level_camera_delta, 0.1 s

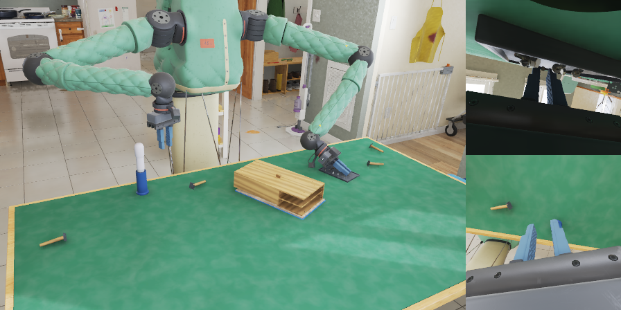R -223 535 1251, 1 100 0, -64 1 -77, 24. L 508 749 1490, 71 47 -52, 59 1 81, 12. Base. Camera 766, 1 42 91, 100 -2 0

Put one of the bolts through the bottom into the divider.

R500500500500500500500 L500500500500500500488 B500500500
